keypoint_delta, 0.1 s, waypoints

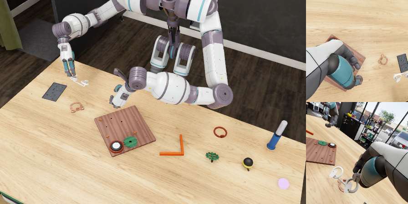R -403 1184 1343, 18 95 -26, 6 -28 -96, 0, tips 23 51 151, 30 70 153, 6 74 155. L -139 1135 1127, -31 57 76, 27 -71 65, 21, tips 21 -37 152, 30 -77 154, 6 -79 154. Base. Camera 2149, 4 72 69, 100 -5 0

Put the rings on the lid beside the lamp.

R515489450516487465520485476t500503499i500498499m500495498 L489511496479468507492485510t500502501i500497501m500499501 B500500501
